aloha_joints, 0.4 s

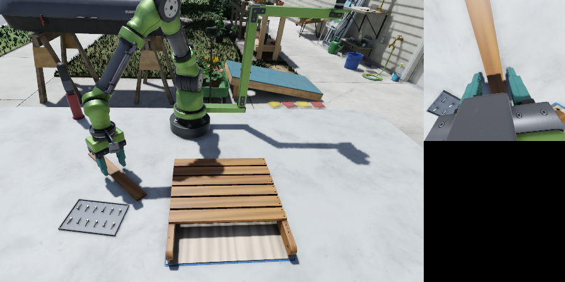R joints 19 28 -26 118 8 44 66, 277 -242 32, 1 0 -100, -70 72 0, 50. Camera 838 10 551, -80 8 -60, 7 100 5
[0.333, 0.493, -0.457, 2.054, 0.148, 0.775, 1.148, 0.53]

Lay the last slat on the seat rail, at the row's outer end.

[0.347, 0.516, -0.444, 2.056, 0.173, 0.747, 1.139, 0.57]
